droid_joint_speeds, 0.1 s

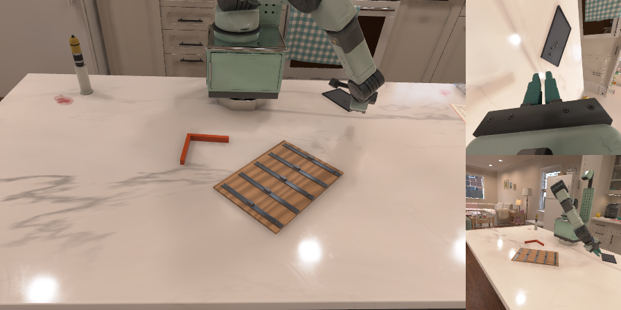R joints -20 70 39 104 10 33 -36, 152 383 72, -66 29 -69, -66 23 72, 12. Camera 1155 -93 649, -78 5 -62, 3 100 4

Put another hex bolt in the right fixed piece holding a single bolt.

[-0.06, 0.23, 0.31, 0.05, -0.46, -0.22, -0.80, 0.87]
